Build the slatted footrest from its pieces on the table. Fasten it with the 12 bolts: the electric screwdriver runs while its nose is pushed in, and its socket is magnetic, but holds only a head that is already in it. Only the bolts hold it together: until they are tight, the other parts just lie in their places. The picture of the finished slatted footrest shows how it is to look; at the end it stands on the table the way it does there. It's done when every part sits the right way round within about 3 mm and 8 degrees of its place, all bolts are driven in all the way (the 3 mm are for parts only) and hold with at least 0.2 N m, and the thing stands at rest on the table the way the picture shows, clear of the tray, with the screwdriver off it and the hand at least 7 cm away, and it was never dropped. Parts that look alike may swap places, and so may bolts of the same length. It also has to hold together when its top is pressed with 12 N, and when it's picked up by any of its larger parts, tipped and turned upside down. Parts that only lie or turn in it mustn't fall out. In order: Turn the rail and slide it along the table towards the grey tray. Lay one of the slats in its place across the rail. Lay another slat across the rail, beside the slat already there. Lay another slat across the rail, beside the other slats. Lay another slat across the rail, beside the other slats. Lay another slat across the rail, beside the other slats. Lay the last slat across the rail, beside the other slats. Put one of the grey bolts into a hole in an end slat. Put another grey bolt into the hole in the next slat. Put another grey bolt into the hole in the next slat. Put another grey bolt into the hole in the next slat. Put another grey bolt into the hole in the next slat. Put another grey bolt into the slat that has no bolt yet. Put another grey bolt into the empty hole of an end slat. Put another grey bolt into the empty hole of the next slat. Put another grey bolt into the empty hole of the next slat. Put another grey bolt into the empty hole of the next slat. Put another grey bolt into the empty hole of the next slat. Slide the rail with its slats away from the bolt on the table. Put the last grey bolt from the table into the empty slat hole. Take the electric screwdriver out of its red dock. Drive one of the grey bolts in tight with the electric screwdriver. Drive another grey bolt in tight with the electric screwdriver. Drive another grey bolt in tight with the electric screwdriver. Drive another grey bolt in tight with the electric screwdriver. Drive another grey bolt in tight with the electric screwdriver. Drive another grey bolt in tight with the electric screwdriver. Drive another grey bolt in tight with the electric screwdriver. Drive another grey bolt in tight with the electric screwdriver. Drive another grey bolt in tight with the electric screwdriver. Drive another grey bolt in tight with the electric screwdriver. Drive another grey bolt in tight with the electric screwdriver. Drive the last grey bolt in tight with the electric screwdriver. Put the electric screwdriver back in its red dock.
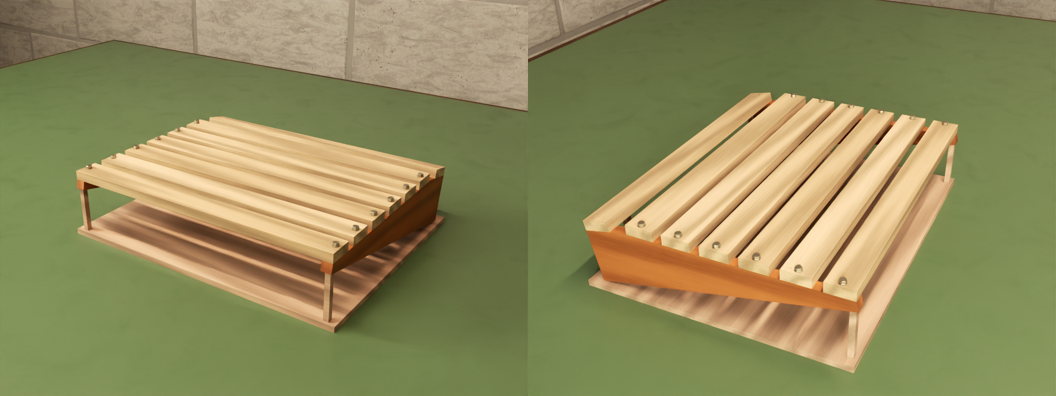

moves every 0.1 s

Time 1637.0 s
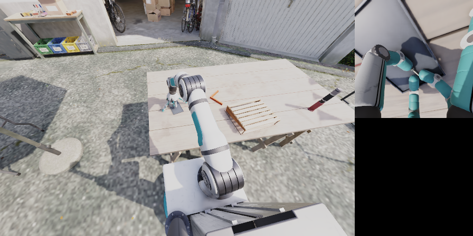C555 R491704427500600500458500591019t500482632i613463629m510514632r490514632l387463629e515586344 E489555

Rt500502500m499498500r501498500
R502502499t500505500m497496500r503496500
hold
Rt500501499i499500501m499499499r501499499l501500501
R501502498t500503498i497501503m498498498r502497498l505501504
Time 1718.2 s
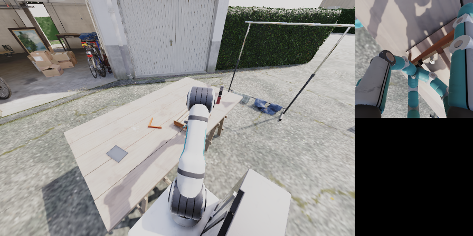C542 R539692422500600499560501580000t500492631i599468641m506505632r494506632l402468641e522565345 E452541

R500500498
hold
Rt500502499
hold
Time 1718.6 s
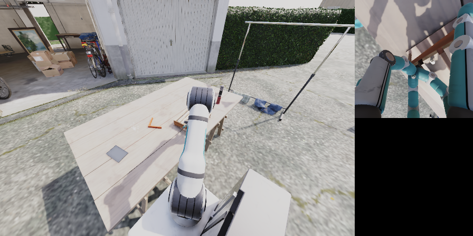C542 R539692422500600499560501580000t500492631i599468641m506505632r494506632l402468641e522565345 E452541

hold
hold
hold
hold
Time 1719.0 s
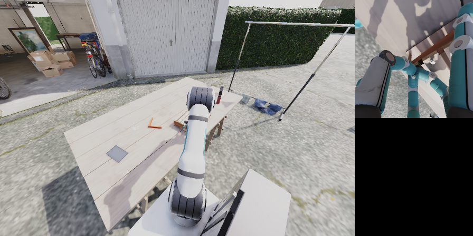C542 R539692422500600499560501580000t500493632i599468641m506505632r494506632l402468641e522565345 E452541

R500500499t500501500i504499497m500501501r501499499l498499498
Rt500499500i505498496r501500500l495498497
Rt500498501i506498496m500502501r499502501l493498495
Rt500497501m501503501
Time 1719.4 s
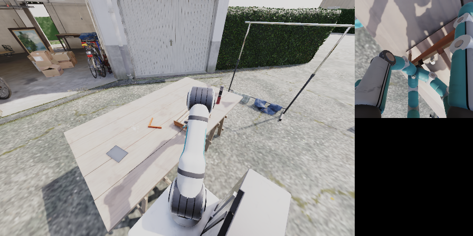C542 R539692422500600499560501580000t500492632i600467640m506504631r494506632l398467638e522565345 E452541

Ri506498496r499503501
Rt500497501m502504501r498503501
Rt500494501m503505501r496506501
Rt500491501i504499497m504506501r495508501l496499497
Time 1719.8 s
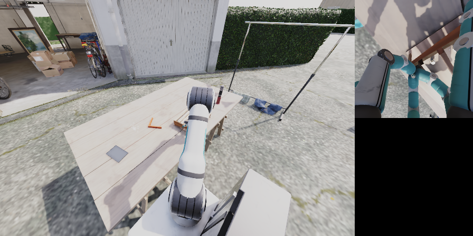C542 R539692422500600499560501580005t500490632i605466636m506508631r493508632l395466636e522565345 E452541

Rt500491501m504506501r495509501l494498495
Rt500496500i504499496l494498495
Rt500501500i505499495m502505502r497506502l495498496
Rt500502500i505499496m502504502
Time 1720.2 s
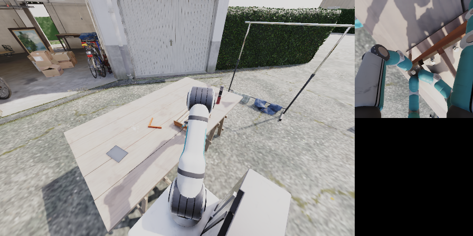C542 R539692422500600499560501580019t500482633i609465633m509512631r489515631l389464630e522565345 E452541

R500499499r498503502
R500497499i502499498m501503502r499502502
R500493499m501502502r499501502
R500485499m500500501r501499501
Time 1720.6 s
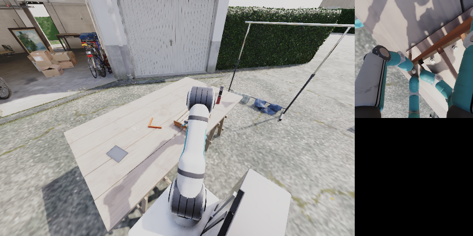C542 R539691422500600499560501580022t500484633i612464629m511515633r488518633l387463629e522565344 E452541

R502478496t500501500m499498500r501498500
R508472489m498497499r503495499
R511472485t500502499i499500501m499498498r501498498
R508482489t500503498i496501504m498497498r502497498l503501503
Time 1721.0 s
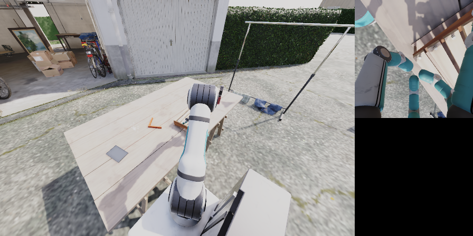C542 R541680419500600500560500580017t500485632i613463629m509513633r490514633l387463629e522559338 E452541

Rt500503498i494502505l505502505
Ri494502505l506502505
Ri494502505l505502504
Rt500498502i506498495m501501501r501499501l495498496
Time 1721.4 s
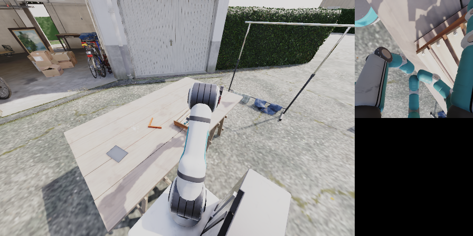C542 R542679418500600499560501580012t500487631i606465635m508511631r491513631l394466635e522558337 E452541

hold
hold
hold
hold
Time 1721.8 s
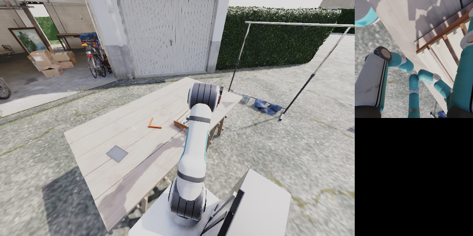C542 R542679418500600499560501580014t500485633i613463629m509512632r491512632l388463629e522558337 E452541

hold
hold
hold
hold
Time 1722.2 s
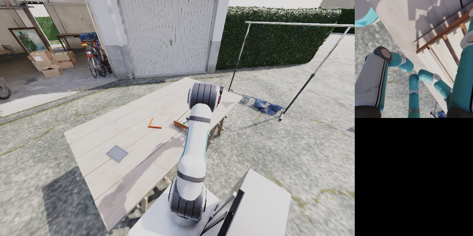C542 R542679418500600499560501580014t500485633i613463629m509512632r491512632l388463629e522558337 E452541

hold
hold
hold
hold
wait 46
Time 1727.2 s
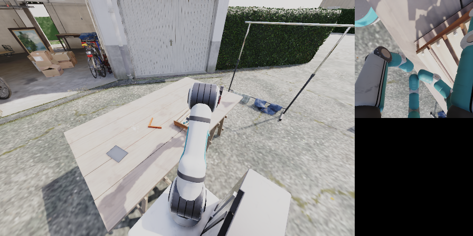C542 R542679418500600499560501580014t500485633i613463629m509512632r491512632l388463629e522558337 E452541

R500497499
R500492498
R500485498
R499478498
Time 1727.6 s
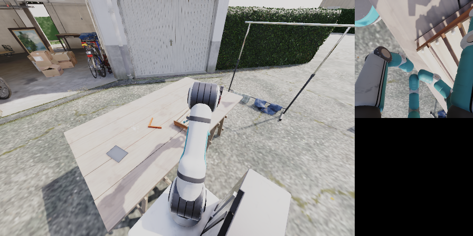C542 R542675418500600499560501580014t500485633i613463629m509512632r491512632l388463629e522557336 E452541

R499471499
R498462500
R498456501
R499453500
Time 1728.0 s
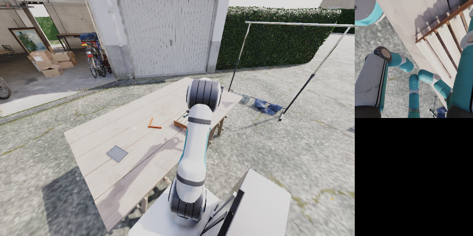C542 R542659418500600500560500580014t500485633i613463629m509512632r491512632l388463629e520552330 E452541

R500455499
R500461498
R500470499
R500479499
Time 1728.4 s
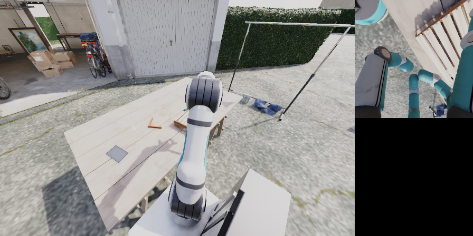C542 R542644418500600500560501580014t500485633i613463629m509512632r491512632l388463629e519549325 E452541

R500487499
hold
R500498499
R500499499
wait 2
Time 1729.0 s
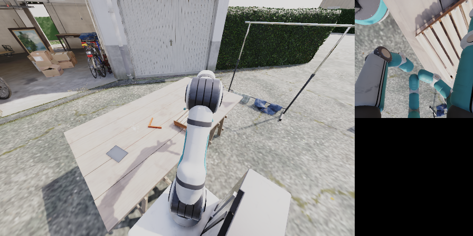C542 R542642418500600499560501580014t500485633i613463629m509512632r491512632l388463629e519548324 E452541

B500499500
B500496500
B500490500
B499484500
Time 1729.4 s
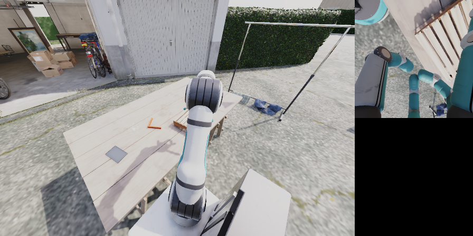C542 R542642418500600500560500580014t500485633i613463629m509512632r491512632l388463629e519548324 E453541

B499479500
B499474500
B499469500
B499464499
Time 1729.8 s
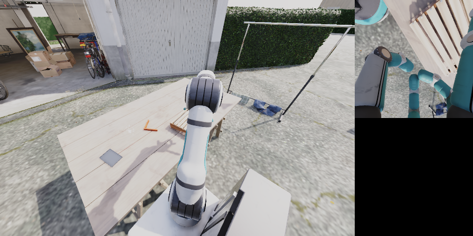C542 R542642418500600499560501580014t500485633i613463629m509512632r491512632l388463629e519548325 E452541

B499459499
B499454500
B498450500
B498447499
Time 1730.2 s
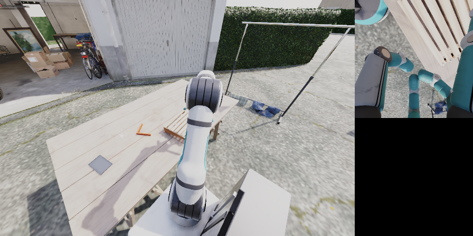C542 R542642418500600499560501580014t500485633i613463629m509512632r491512632l388463629e517548322 E452541

R501499499 B498444499
B498440500
B498437500
B498435499
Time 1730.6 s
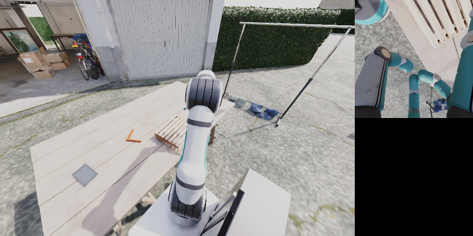C542 R542642418500600499560501580014t500485633i613463629m509512632r491512632l388463629e516548322 E452541

B498434499
B498432499
B498431499
B498430499
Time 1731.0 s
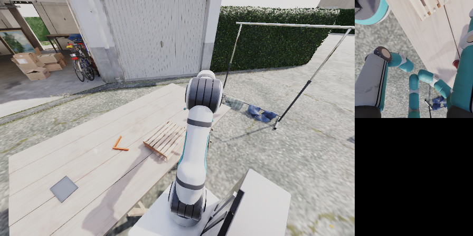C542 R542642418500600499560501580014t500485633i613463629m509512632r491512632l388463629e516548322 E452541

B498430500
B498430500
B498431499
B498432499
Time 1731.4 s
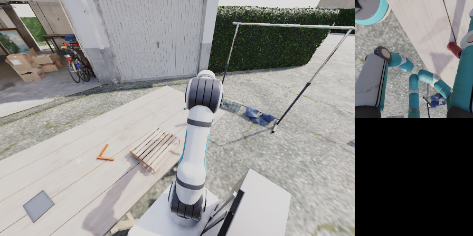C542 R542642418500600499560501580014t500485633i613463629m509512632r491512632l388463629e516548322 E452541

B498434500
B498436500
B498439499
B498442499
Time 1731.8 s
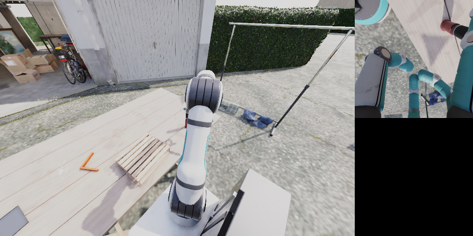C542 R542642418500600499560501580014t500485633i613463629m509512632r491512632l388463629e518548324 E452541

B498445499
B498448500
B498452500
B499457500
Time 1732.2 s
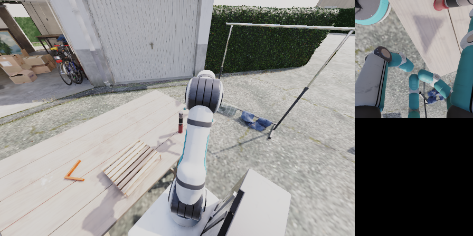C542 R541642418500600499560501580014t500485633i613463629m509512632r491512632l388463629e517548322 E452541

B499461499
B499466499
B499471500
B499476500
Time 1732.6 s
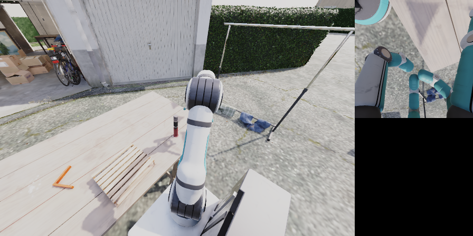C542 R541642418500600499560501580014t500485633i613463629m509512632r491512632l388463629e517548323 E452541

B499481500
B500487500
B500493500
hold
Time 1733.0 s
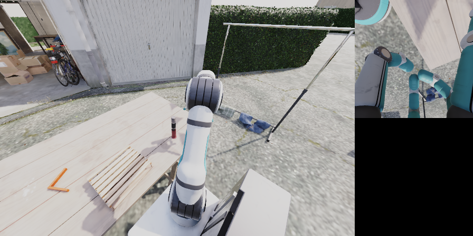C542 R541642418500600499560501580014t500485633i613463629m509512632r491512632l388463629e518548324 E452541

hold
hold
hold
hold
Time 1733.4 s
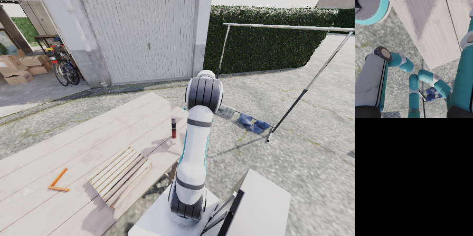C542 R542642418500600499560501580014t500485633i613463629m509512632r491512632l388463629e519548324 E452541

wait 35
Rt500499500m500500501
Rt500491507i496501503m505507507r495507507l503501503
Rt500473516i488504510m517524517r481526517l512504510
Rt500444516i480507514m534547516r468544517l518506513
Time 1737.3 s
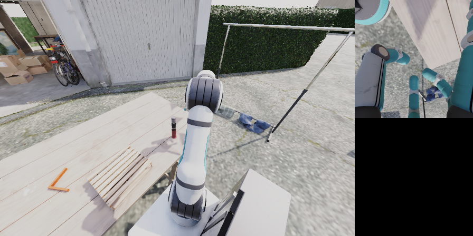C542 R542642418500600499560501580048t500468645i606465635m519526645r481526645l394465635e519548324 E452541

Rt500444509i481506513m535548509r462552507l518506513
Rt500460500i485505508m524532500l516505509
Rt500478496i490503505m513517496r485520495l512504506
Ri494502502m508511496r494508497
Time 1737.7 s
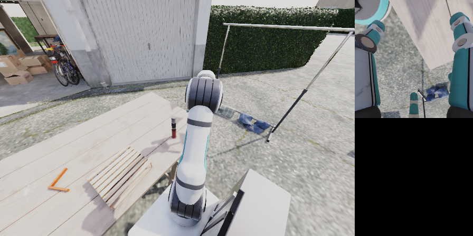C542 R542642418500600499560501580150t500418649i589471646m548565649r450570648l411471646e519548324 E452541

Rt500493498l503501501
Rt500496499
hold
Rt500502500i499500500m499500500r501499500l501501500
